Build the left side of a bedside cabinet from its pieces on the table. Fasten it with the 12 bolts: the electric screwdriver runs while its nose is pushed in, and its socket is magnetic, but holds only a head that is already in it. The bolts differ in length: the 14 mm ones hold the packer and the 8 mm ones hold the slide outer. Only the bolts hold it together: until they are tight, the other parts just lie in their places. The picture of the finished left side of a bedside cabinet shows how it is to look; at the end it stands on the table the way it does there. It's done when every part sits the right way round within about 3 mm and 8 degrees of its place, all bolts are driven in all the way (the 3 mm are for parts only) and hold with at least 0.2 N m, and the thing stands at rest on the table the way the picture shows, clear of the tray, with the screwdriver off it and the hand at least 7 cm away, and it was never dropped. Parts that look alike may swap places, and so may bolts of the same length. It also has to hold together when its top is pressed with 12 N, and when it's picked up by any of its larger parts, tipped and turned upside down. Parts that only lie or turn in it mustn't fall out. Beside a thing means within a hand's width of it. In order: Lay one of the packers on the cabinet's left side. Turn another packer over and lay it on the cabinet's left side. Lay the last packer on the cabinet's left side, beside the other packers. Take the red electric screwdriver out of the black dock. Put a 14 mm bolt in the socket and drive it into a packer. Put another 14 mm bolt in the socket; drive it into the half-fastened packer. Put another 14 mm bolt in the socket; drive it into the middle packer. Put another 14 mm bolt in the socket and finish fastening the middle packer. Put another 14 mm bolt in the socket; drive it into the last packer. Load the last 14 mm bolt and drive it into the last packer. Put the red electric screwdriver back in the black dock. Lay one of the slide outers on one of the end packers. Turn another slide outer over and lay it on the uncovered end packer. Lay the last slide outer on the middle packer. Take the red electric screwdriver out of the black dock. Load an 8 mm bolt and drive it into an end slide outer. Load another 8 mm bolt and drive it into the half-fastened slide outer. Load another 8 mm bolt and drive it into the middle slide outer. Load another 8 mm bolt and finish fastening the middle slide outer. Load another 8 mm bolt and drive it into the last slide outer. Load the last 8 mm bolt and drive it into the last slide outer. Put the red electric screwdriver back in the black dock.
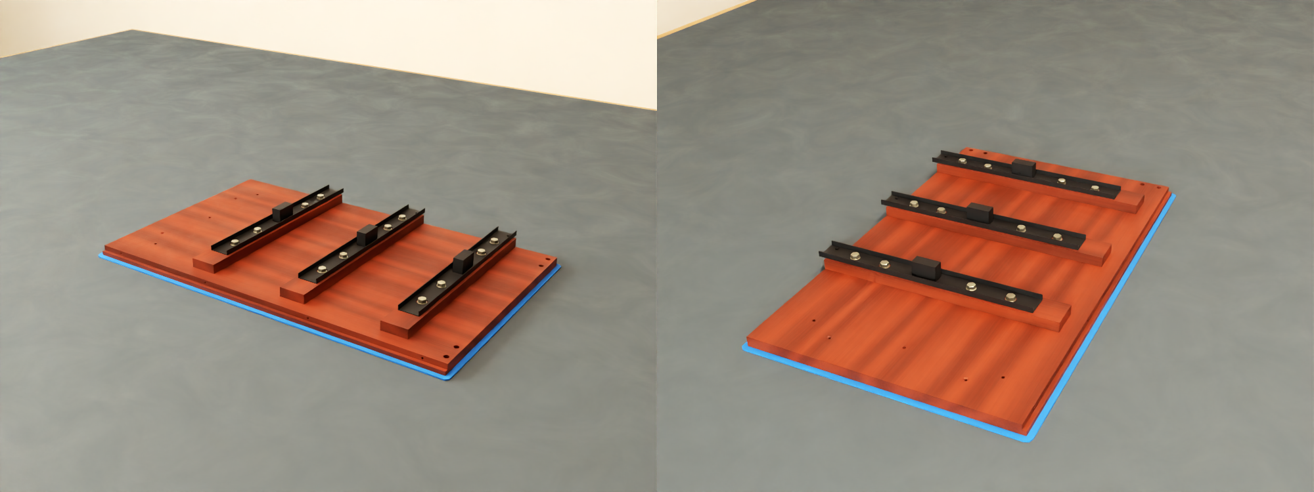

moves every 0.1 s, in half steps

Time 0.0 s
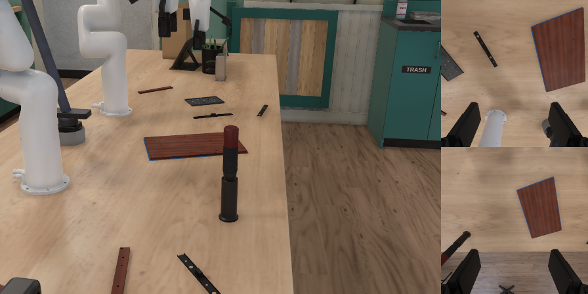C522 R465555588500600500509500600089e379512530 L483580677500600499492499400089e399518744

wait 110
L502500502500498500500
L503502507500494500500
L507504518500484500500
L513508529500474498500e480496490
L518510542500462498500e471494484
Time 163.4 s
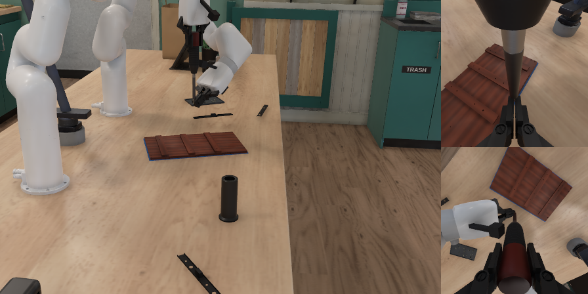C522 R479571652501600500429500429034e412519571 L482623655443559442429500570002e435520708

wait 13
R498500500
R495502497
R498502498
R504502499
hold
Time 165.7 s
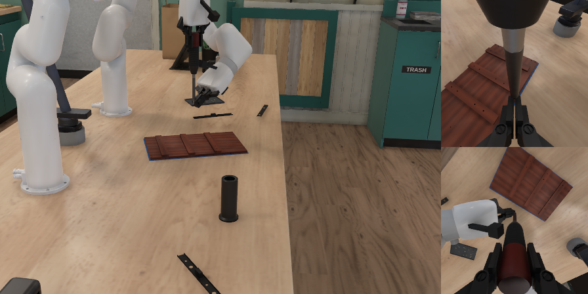C522 R479571652500600501429501429034e411519570 L482623655443558442429500570002e436520708

R500500502496478497500
R498500502498448498500
R498500498498428500500
R499500496498424500500
R498500498498444500500
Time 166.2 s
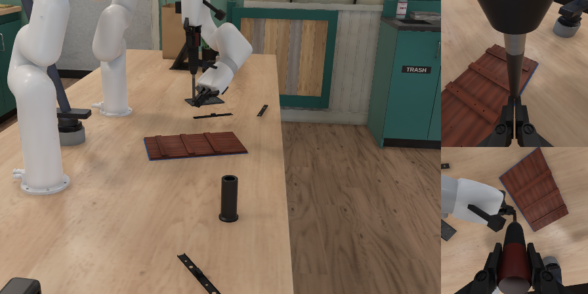C522 R479572652501600501472501404034e412519569 L482622655443558442429501570002e436520708

hold
R500498500498494500500
hold
hold
hold
R500498498 L500500500
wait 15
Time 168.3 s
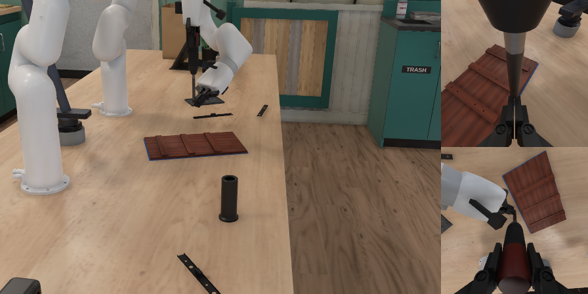C522 R479572652501600501478501402034e412519569 L482622655443558442429501570001e436520708

hold
hold
hold
hold
hold
hold
hold
hold
hold
R500496500
hold
R500494500
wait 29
R500498498
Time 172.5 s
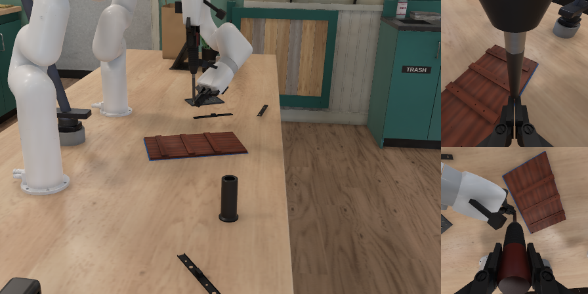C522 R479571652501600501478501402034e412519569 L482622655443558442429501570002e436520708

R500500498 L498504500500500500514
L498504500500500500508
hold
hold
hold
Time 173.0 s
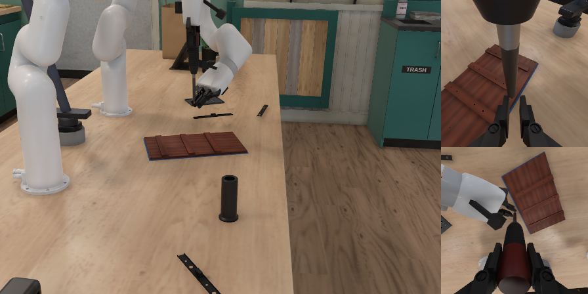C522 R479571652501600500478500402034e412519569 L482623655443558442429500570014e436520708

hold
hold
hold
hold
hold
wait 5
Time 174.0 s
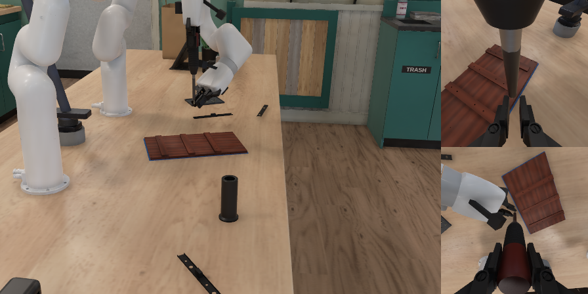C522 R479572652501600500478500402034e412519569 L482623655443558442429501570014e436520708

hold
hold
hold
hold
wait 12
L504500503
